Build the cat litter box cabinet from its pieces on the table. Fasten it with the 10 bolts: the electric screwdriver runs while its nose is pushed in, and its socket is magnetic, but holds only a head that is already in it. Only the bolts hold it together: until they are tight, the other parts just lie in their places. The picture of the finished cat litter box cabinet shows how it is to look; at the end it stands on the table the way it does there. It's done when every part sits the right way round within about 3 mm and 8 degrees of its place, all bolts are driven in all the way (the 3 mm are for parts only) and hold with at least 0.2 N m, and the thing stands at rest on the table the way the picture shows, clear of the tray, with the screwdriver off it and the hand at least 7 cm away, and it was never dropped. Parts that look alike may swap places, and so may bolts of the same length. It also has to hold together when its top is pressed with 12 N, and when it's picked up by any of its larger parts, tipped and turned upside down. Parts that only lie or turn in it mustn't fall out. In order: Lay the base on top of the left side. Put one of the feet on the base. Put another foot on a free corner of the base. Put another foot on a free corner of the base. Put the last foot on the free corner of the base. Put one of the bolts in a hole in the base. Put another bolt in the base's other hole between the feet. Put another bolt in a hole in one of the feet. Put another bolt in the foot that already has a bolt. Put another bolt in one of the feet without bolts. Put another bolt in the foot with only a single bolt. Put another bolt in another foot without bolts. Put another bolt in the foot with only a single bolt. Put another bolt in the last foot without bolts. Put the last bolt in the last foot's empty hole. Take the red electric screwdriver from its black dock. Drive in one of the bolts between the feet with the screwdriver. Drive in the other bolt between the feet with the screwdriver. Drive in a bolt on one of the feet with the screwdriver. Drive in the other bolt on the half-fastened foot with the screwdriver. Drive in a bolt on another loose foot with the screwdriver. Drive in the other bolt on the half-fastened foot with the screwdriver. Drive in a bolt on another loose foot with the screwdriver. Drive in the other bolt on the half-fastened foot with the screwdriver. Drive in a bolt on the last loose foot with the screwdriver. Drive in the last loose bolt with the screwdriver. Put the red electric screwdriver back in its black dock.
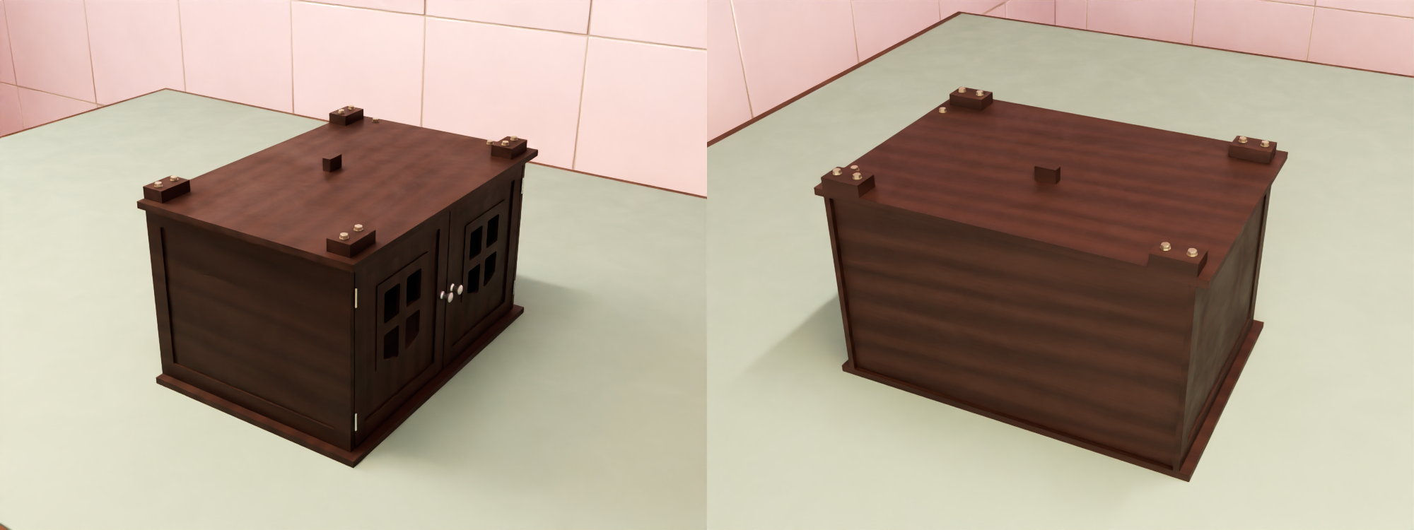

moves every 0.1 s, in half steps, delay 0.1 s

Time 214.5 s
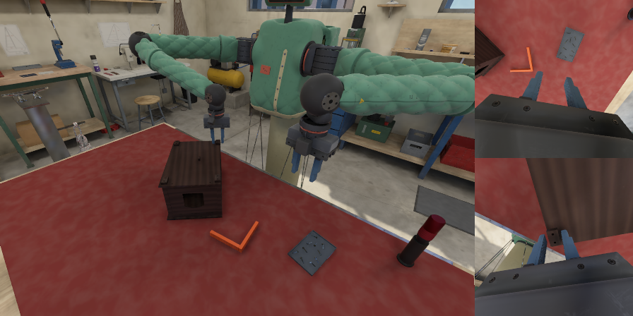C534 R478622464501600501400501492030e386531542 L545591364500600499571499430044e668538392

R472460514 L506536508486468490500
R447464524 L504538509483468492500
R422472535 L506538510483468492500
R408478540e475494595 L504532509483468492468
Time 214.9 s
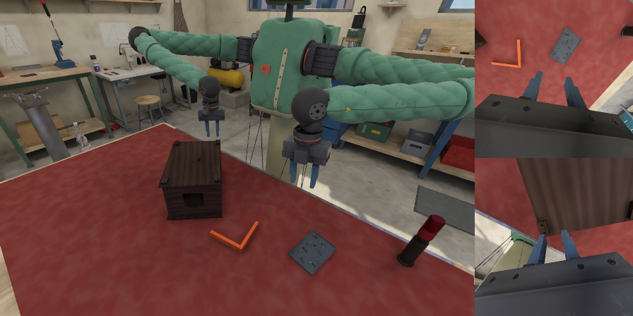C534 R471614467501600500400501492030e384527550 L546599364507599489585488448044e667539391

R401484544 L506536508483468492500
R401484542 L506538508483468494500
R406482541e486498591 L506534508482468496500e476504488
R406484541 L508536510481468495500
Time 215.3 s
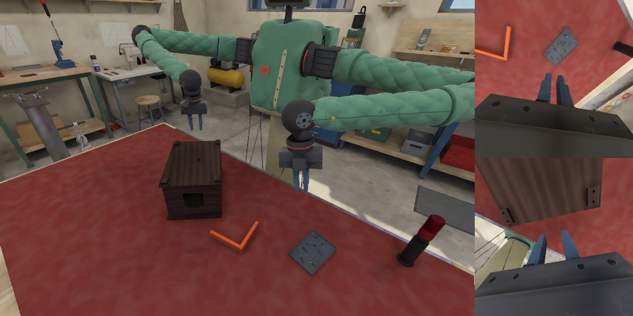C534 R451611476501600500400501492030e379526572 L547607365516597480594479472012e664542390

R408484540 L506536510480470497500
R406486541 L506538510480470497500
R403482543e499504580 L506534510480470497500
R401482542 L506536510478470497500
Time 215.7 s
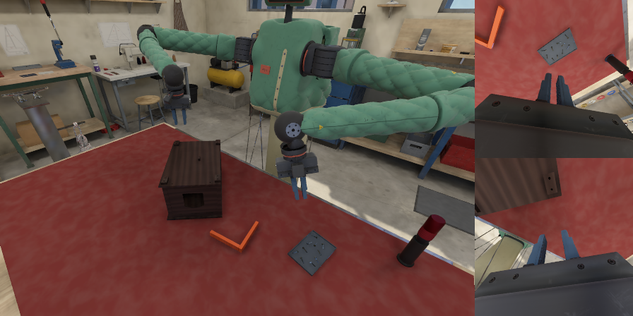C534 R431608484501600500400501492030e378527593 L548615367523593471597475497012e661544389

R401482542 L506536510478470499500
R405486543 L506536510477472501500
R403484543e510506562 L506534510477472501500
R406484541 L506536510477472501500
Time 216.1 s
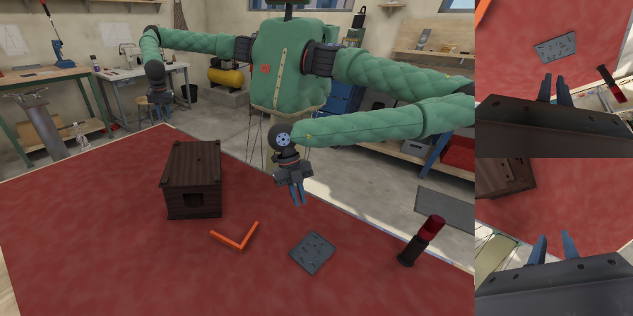C534 R410605493501600500400501492030e379528611 L549623368531587462595476522012e657547387

R406482541 L506536510477474503500
R408478540 L506534508475474502500
R408482540e508502537 L508538510475474502500e462520487
R417484536 L505538512474474504500
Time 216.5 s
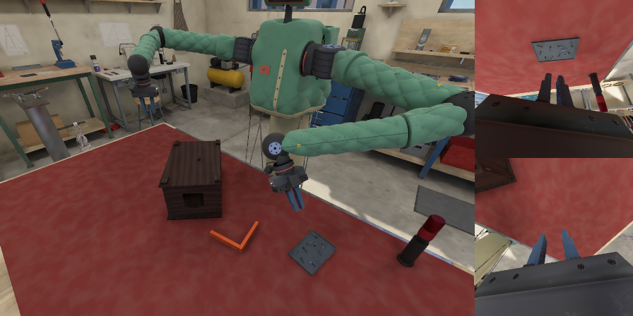C534 R391601502501600500400501492030e382530625 L550632370537581455589483543012e653552385

R429486530 L507538512472474504500
R454490522 L508538510474476504500
R477492511 L506538508476480505500
L507534506483486504500
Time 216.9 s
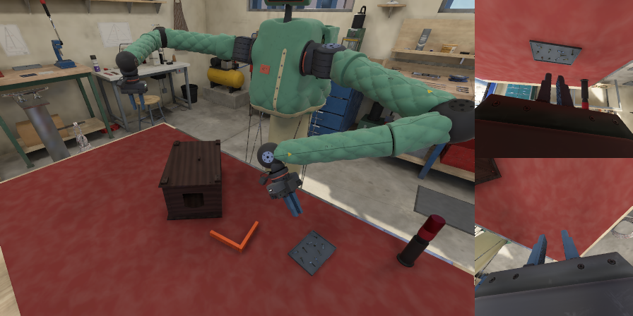C534 R377599507501600500400501492030e384531632 L552640371544573448579496561012e647557384

L503518503491492502500
L502502500
hold
hold
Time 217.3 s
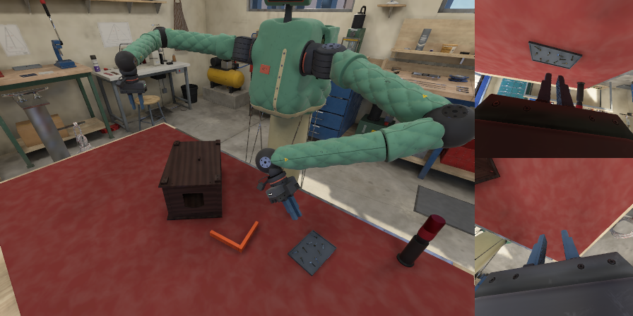C534 R377599507501600500400501492030e384531633 L552643372546570446576501565012e644560383

hold
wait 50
L502500500
L504514493500506500500
L506530483500514500500
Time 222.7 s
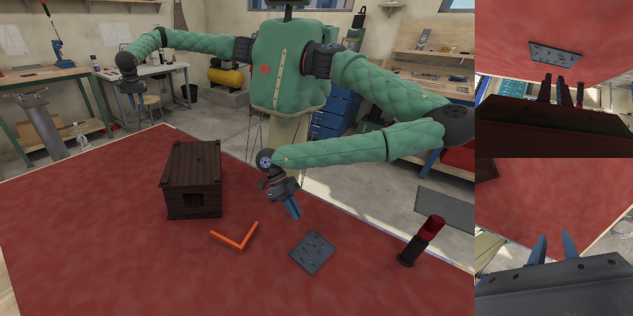C534 R377599507501600500400501492030e384531633 L552643372546571446576501565012e644560384

L508548473500520502500
L509558471500524502500e505508503
L508556475500520502500
L506544483500512502500
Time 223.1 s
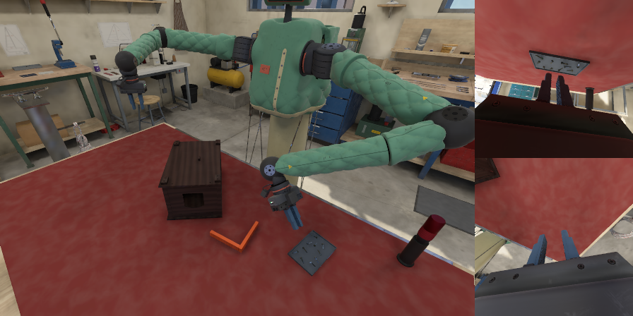C534 R377599507501600500400501492030e384531633 L553653367538571440584501555012e647562385

L506528493
hold
L502498500500500500500
hold
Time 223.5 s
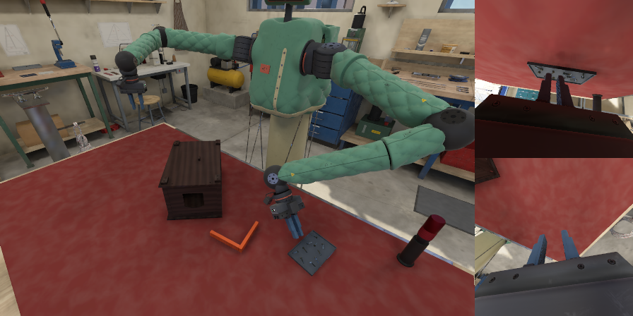C534 R377599507501600500400501492030e384530633 L554659365535571438586501550012e647563385

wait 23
L502500499
L509504488
L516510475500502500500
L520514470
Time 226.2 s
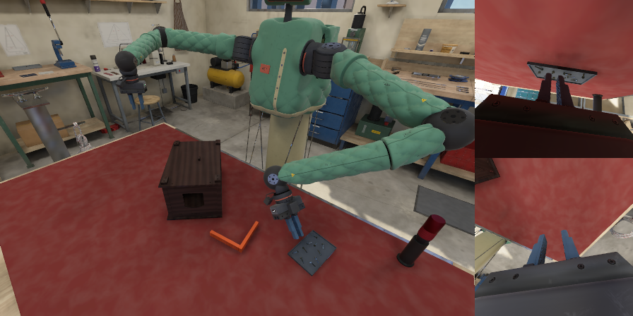C534 R377599507501600500400501492030e384530633 L554660364535571439586501550012e648563385

L521514472
L515512479
L512510486
L505508495
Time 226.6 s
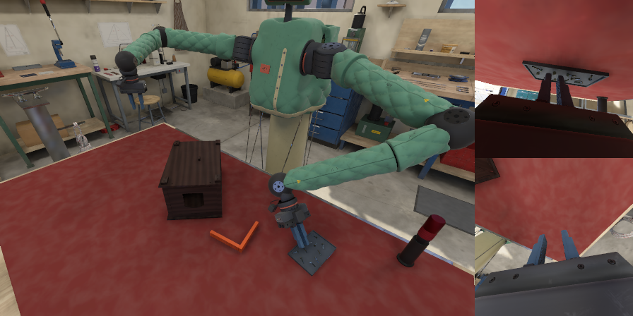C534 R377599507500600500400501492030e384530633 L558663358534571438587501550012e650563386

L502506500
hold
hold
L502498500500500500488
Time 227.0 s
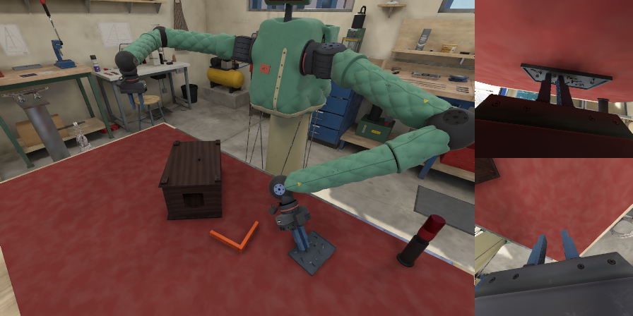C534 R377599507501600500400501492030e384530633 L558665357534571438587501550012e650564386

hold
hold
hold
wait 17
L498486501502502500500
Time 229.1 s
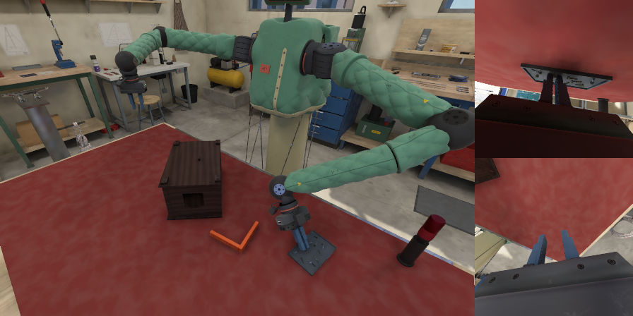C534 R377599507501600500400501492030e384530633 L558665357534571438587501550006e650564386

L491466504506502501500
L473446510514502503500e488478491
Re497498485 L446438518524502504500
L425436523530504505500
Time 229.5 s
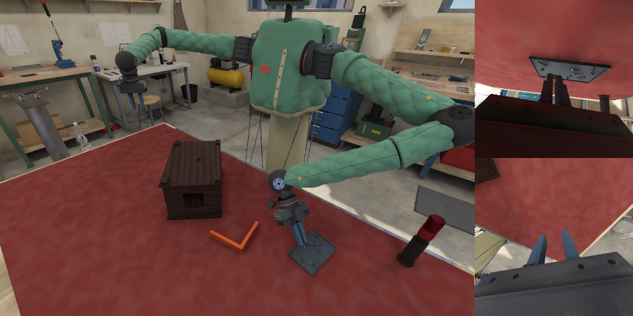C534 R377599507500600500400500492030e384531633 L554658358532575443588499548006e651561386

L418440524532506506500
L418442524534506506500
L416440525533506508500e443480482
Re495500486 L416442525533506508500
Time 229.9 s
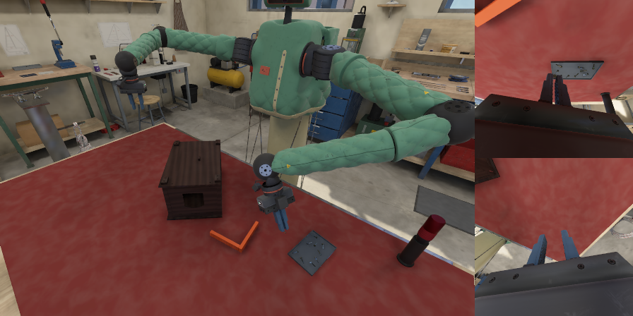C534 R377599507501600500400501492030e384530633 L537645363528588461590491543006e643558383

L416444525533506508500
L416446525533508508500e436492483
L416440525533508510500
L416444525533506510500
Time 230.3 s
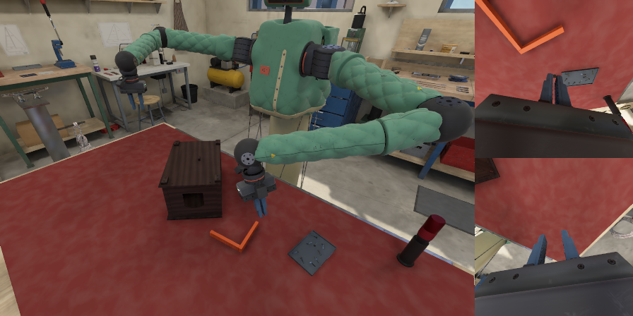C534 R377599507501600500400501492030e384531633 L519634369522596481592486536006e632554380

L413446527533506510500
L414452525533508510500
L412456524532508512500e422504492
L410464524532508512500
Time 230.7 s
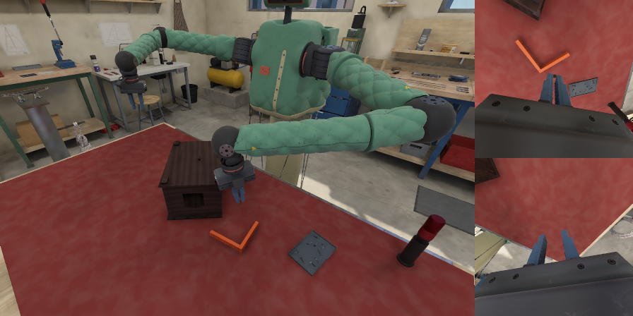C534 R377599507501600500400501492030e384531633 L500623374515599504595485527006e620553378

L410470526530506513500
L407476529530506513500
L405478527532508514500e409524501
L405480529532508514500
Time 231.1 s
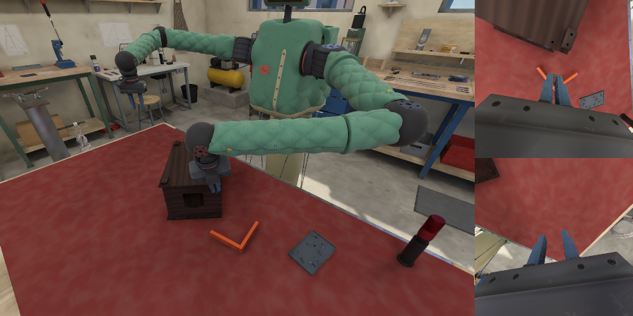C534 R377599507501600500400501492030e384530633 L480617380507596525597487519006e605555377

L407480527529506515500
L407480527529506515500e408532513
L407482527531506516500
L411484528529506515500
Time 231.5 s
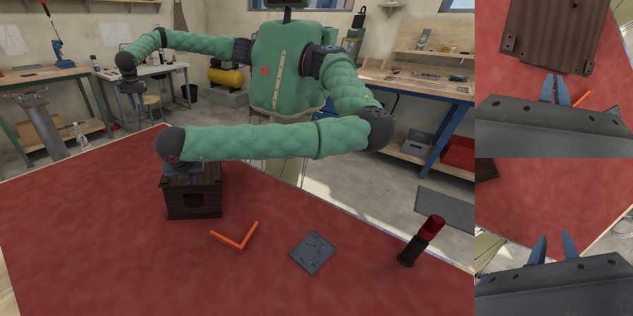C534 R377599507501600500400501492030e384531633 L459614386500589546599493512006e588560378

L420492526525504514500e410534524
L438504520520504511500
L464520512511502507500
L488526505505500503500
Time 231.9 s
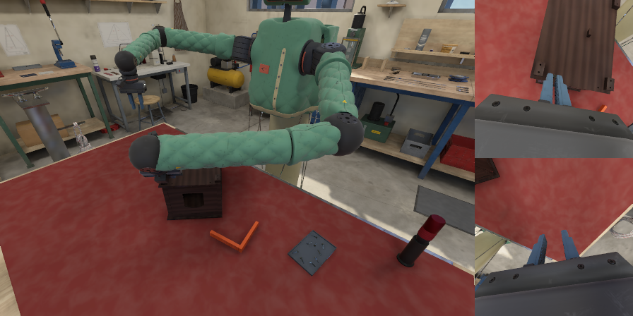C534 R377599507501600500400501492030e384529633 L444614391496579561600500508006e573566382

L498510500
L502500500500500502500
hold
hold
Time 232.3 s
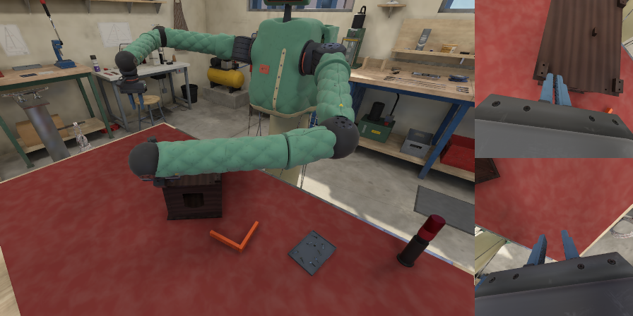C534 R377599507500600500400501492030e384529633 L443617391494578562600501508006e571569383

hold
hold
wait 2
R504496501
hold
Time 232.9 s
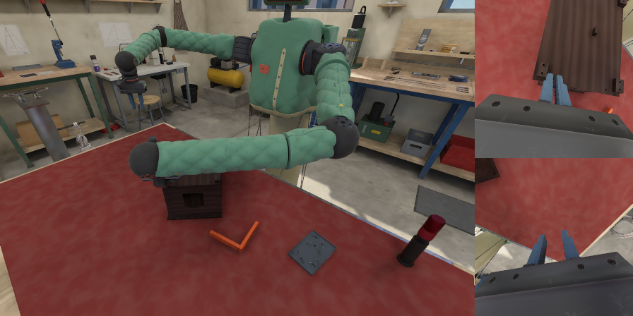C534 R377599508501600500400501492030e384529633 L443617391494578562600501508006e571569383

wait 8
L504498501
L504504501
L504508501
L504510501
L504508501
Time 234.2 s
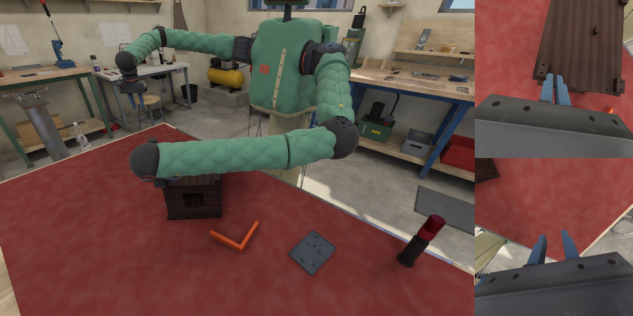C534 R377599508501600500400501492030e384529633 L443618391494578562600501508006e571570383

L504506501
L504504501
L504502501
L502500500
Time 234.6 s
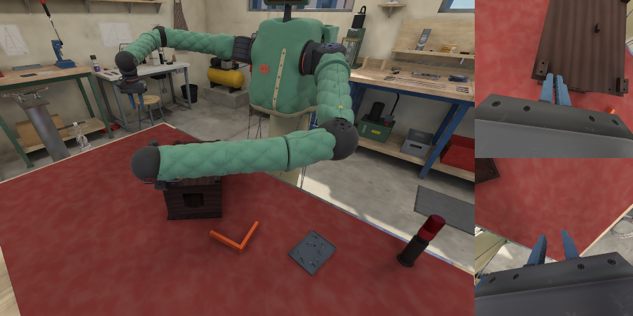C534 R377599508501600500400501492030e384529633 L443620391494578562600501508006e571571384

L502500500
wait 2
L502500500
L504500499
hold
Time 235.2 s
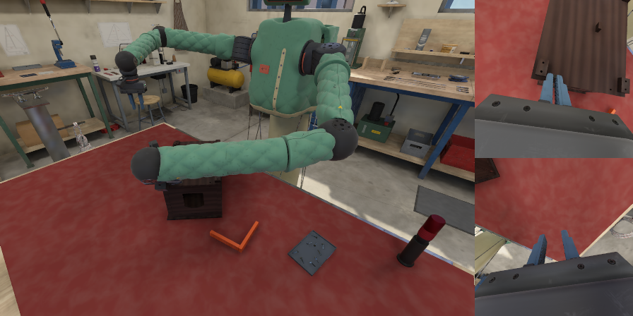C534 R377599508501600500400501492030e384529633 L443620391494578562600501508006e571571384

L504502501
hold
L502498500
hold
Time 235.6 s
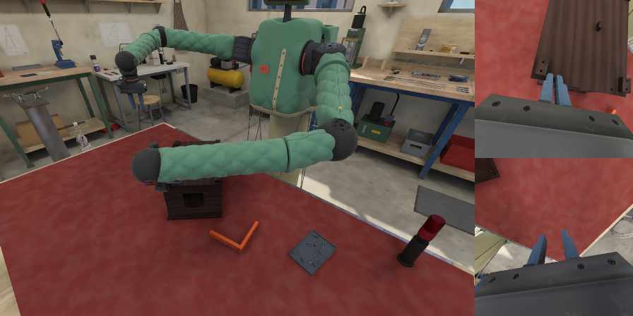C534 R377600507501600500400501492030e384529633 L443621391495578562600501508006e571572384

hold
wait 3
L502498500
L502500500
L502500500500500500514
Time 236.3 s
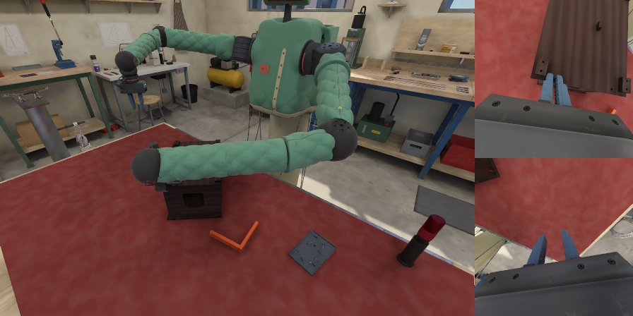C534 R377599508501600500400501492030e384529633 L443621391495578562600501508006e571572384

L502500500500500500505
hold
hold
L504490501e485496503
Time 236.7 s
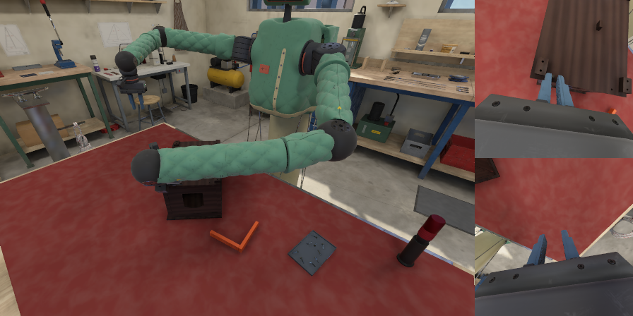C534 R377599507501600500400501492030e384529633 L443622391495578562600500508011e571572384

L504474501
L513462497496500501500
L537466490488498497500
L564480480481498495500e543472486
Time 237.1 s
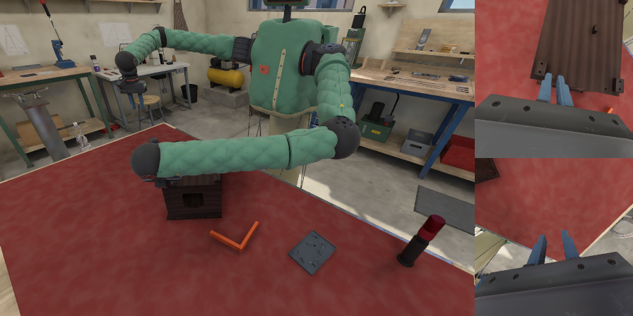C534 R377599507501600500400501492030e384530633 L444617391495580560600501508011e572569383

L589500474471498491500
L602514469465496490500
L604518467465496492500e575474487
L606518468463496491500
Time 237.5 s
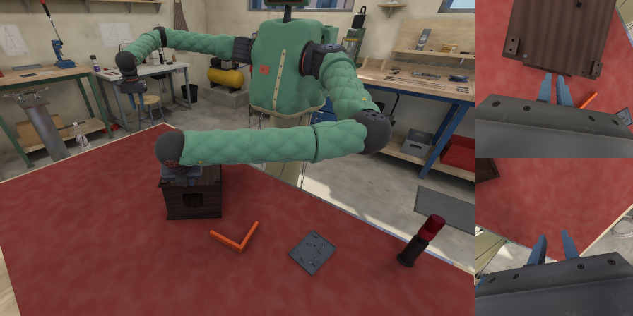C534 R377599508501600500400501492030e384530633 L462618385498591542599497511011e587563379

L608518470464496489500
L604518471464496489500
L606522470463496491500e572480501
L604524469463496491500
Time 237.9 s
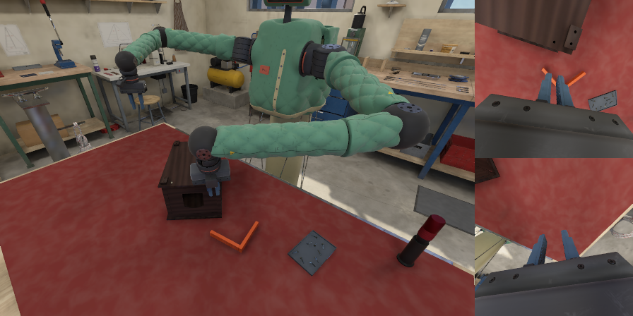C534 R377599508501600500400501492030e384530633 L484622378503599516599494515011e607557377

L604530469463496491500
L601538473465496492500
L597540472465496492500
L597542474463496493500e557502510
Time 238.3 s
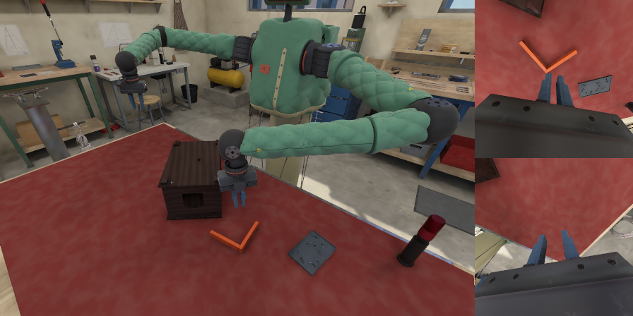C534 R377599508501600500400501492030e384530633 L504630372508599490598494520011e624555378

L596546476461498493500
L596546476461496493500
L592546475463496493500
L594550475463496493500
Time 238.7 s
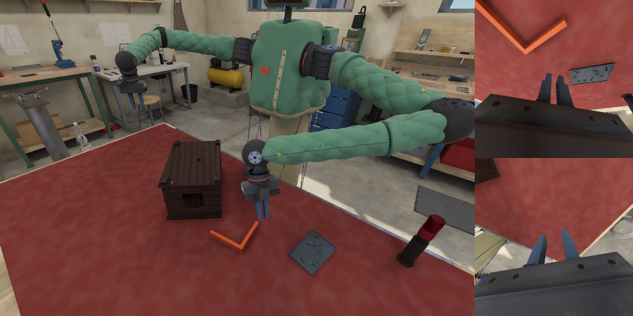C534 R377599508501600500400501492030e384531633 L524639366514592464597495524011e638555381

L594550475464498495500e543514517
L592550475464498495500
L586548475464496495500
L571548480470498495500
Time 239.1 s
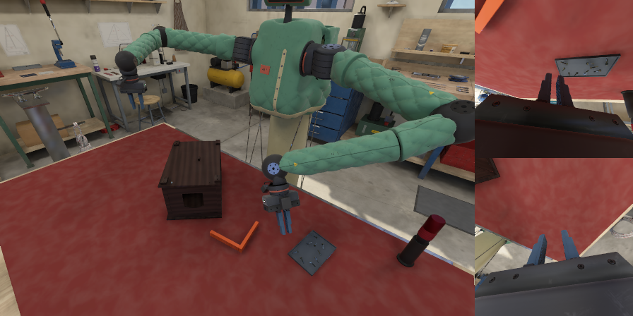C534 R377599507500600500400501492030e384530633 L543650360517579442596499527011e650558385

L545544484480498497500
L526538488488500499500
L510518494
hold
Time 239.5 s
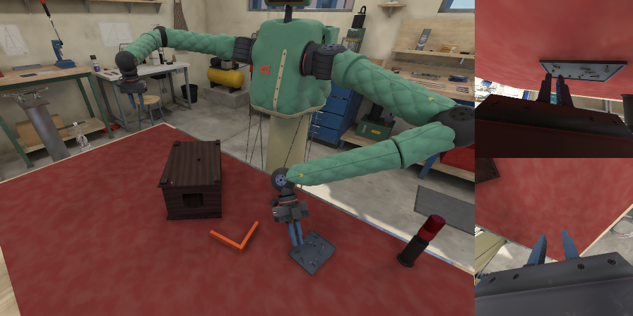C534 R377599507501600500400501492030e384530633 L551659356519571432596501528011e654562387

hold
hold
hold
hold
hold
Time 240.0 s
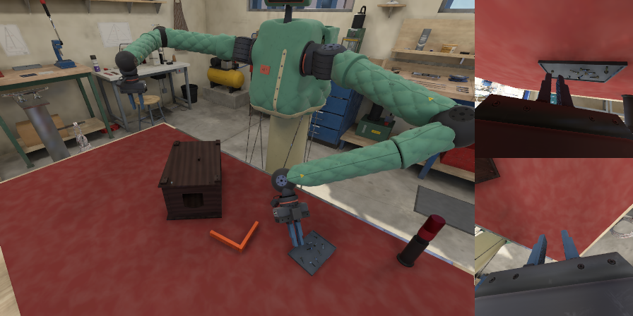C534 R377599507501600500400501492030e384530633 L551659356519571432596501528011e654563387

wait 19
L503502495
L505508481500498500500
L509512469
L510514465500498500500
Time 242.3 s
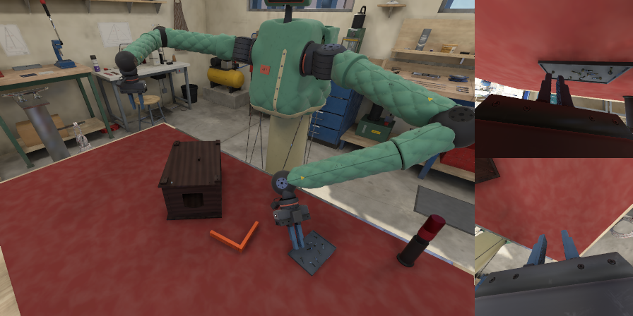C534 R377599507501600500400501492030e384530633 L552661354520571432596501528011e654563387

L511514470
L507512479
L505508489
L503508497
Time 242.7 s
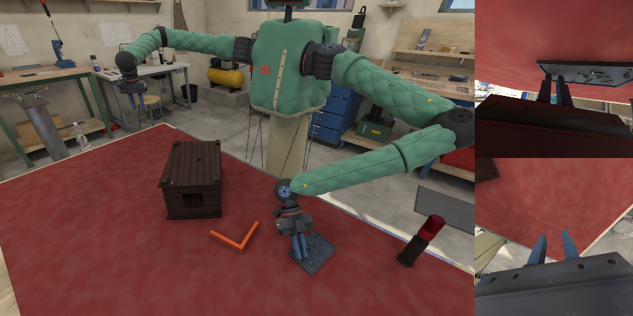C534 R377599507500600500400501492030e384530633 L553664348520571432596501529011e654564387

L502504500
Le485500494
L502500500500498500489
hold
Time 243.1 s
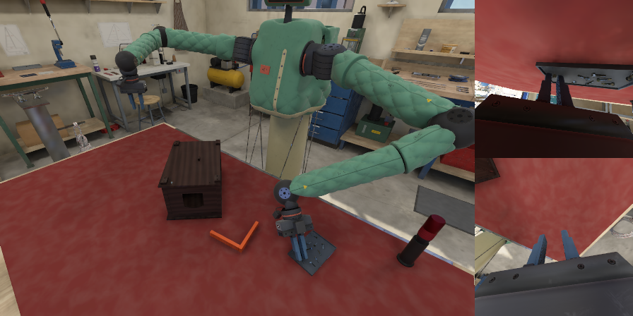C534 R377599507500600500400501492030e384530633 L553665348520571432596501529011e653564387

hold
hold
hold
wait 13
L500492502502502500500
